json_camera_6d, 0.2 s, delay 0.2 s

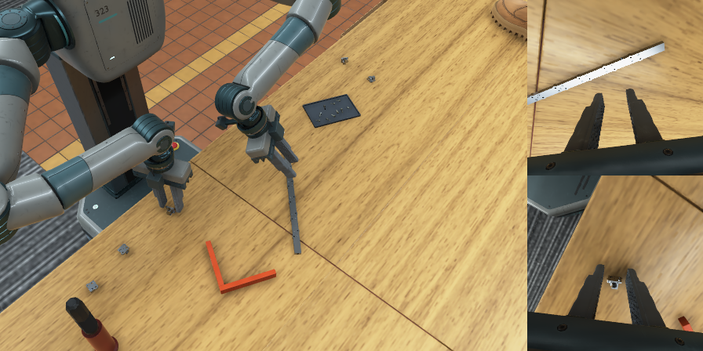R -232 71 1203, 0 61 79, 95 25 -19, 34. L 69 -24 1198, 49 51 70, 15 -85 51, 34. Base. Camera 1020, 0 -61 -79
{"right": {"position": [-0.232, 0.071, 1.203], "rotation": [0.316, -0.753, 0.577, 0.949, 0.254, -0.189], "gripper": 0.034}, "left": {"position": [0.069, -0.024, 1.198], "rotation": [-0.856, 0.146, 0.495, 0.152, -0.846, 0.511], "gripper": 0.034}, "base": [0.000, 0.000, 0.000]}

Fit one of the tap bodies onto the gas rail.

{"right": {"position": [-0.232, 0.072, 1.204], "rotation": [0.316, -0.753, 0.576, 0.949, 0.253, -0.189], "gripper": 0.000}, "left": {"position": [0.069, -0.024, 1.198], "rotation": [-0.856, 0.146, 0.495, 0.151, -0.846, 0.512], "gripper": 0.034}, "base": [0.000, 0.000, 0.000]}
